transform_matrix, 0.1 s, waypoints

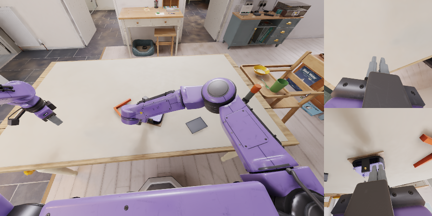R 500 67 65, 47 -18 -87, 38 92 2, 6. L 468 509 126, -1 0 -100, -63 -78 1, 12. Base. Camera 124 -5 655, 59 -5 -80, -8 -100 0
right matrix: -0.797 0.381 0.468 0.500 0.337 0.925 -0.178 0.067 -0.500 0.016 -0.866 0.065; gripper: 0.006
left matrix: 0.779 -0.627 -0.008 0.468 -0.627 -0.779 -0.001 0.509 -0.005 0.005 -1.000 0.126; gripper: 0.012
base: 0.000 0.000 0.000

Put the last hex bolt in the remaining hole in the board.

right matrix: -0.797 0.378 0.471 0.501 0.335 0.926 -0.177 0.067 -0.503 0.017 -0.864 0.053; gripper: 0.000
left matrix: 0.779 -0.627 -0.008 0.468 -0.627 -0.779 -0.001 0.509 -0.005 0.006 -1.000 0.126
base: -0.001 0.000 0.000
